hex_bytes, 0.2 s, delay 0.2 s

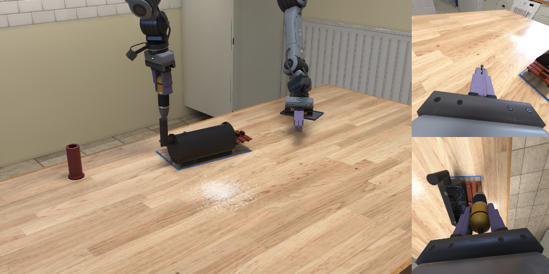R -136 433 1465, 9 99 8, -64 0 77, 35. L 305 580 1502, -15 42 -89, -99 1 17, 2. Base. Camera 647, 0 38 93, 100 1 0

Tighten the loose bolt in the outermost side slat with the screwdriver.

7FC8017D8800800800FFF800800800800800800FFF800800800
